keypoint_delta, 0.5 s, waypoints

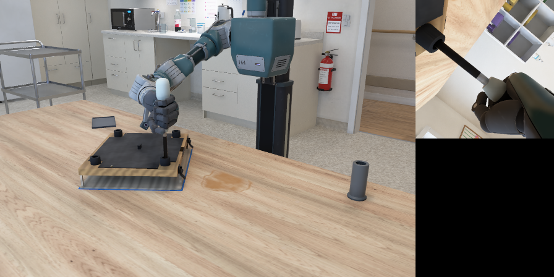R -135 283 931, -23 9 -97, 97 14 -21, 0, tips 35 65 102, 20 38 67, 6 37 67, -9 33 63, -22 32 59. Base. Camera 472, 0 32 95, 100 1 0

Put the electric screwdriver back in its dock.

R500475500498500500498500500t499501500i501508490m499508494r499509492l500508490 B500500500
